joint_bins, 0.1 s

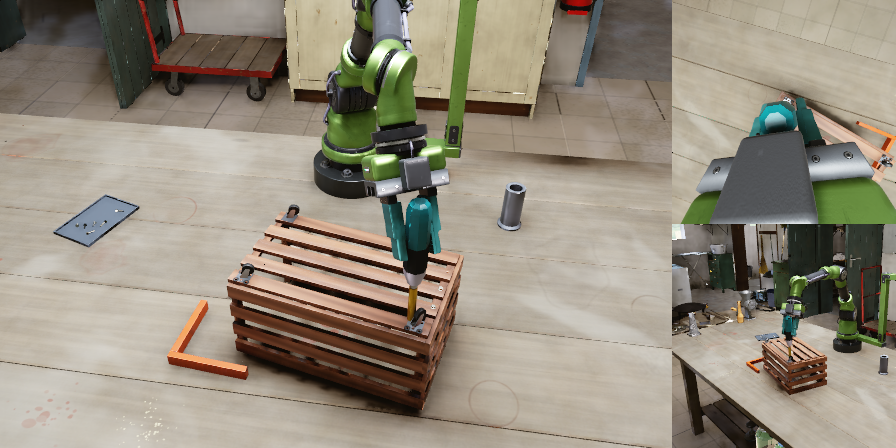R joints -26 30 -21 67 4 66 -42, 568 165 282, 45 23 -86, 45 -89 0, 34. Camera 1207 175 805, -78 -14 -61, -17 99 -1

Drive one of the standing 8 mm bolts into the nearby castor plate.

127 128 127 128 127 128 129 65
